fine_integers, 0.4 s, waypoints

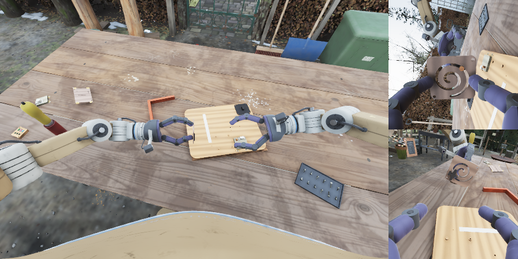R 379 -143 139, -4 97 -23, 99 7 12, 66, tips 0 -42 146, 0 41 147. L 386 17 138, 0 -100 -1, -25 1 -97, 45, tips 0 28 145, 0 -33 146. Base. Head 0 57. Camera 90 -1 610, 54 0 -84, 0 -100 0
37894,-14292,13884,-12664,-15024,-11439,6616,0,-4183,14646,0,4093,14696,38609,1669,13829,2666,-20951,20734,4453,0,2782,14509,0,-3331,14620,0,0,0,-12,9943

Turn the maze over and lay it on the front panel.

38446,-11554,14071,-13218,-11190,-10449,7376,0,-4696,14646,0,4583,14697,38609,1532,13767,2783,-20674,20797,2974,0,173,13506,0,831,12914,-1,-6,0,-18,9943
